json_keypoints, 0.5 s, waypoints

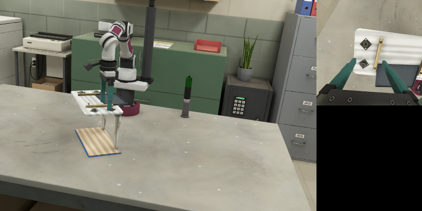R 511 58 216, -1 -1 -100, -81 -59 1, 80. Camera 1778 473 669, -94 -15 -32, -19 98 9
{"arm": {"points": [511.2, 59.1, 336.1, 550.8, 87.7, 215.7, 470.3, 28.9, 216.5]}}

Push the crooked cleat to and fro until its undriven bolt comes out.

{"arm": {"points": [511.5, 58.9, 344.0, 560.4, 54.0, 223.7, 461.1, 63.2, 224.3]}}
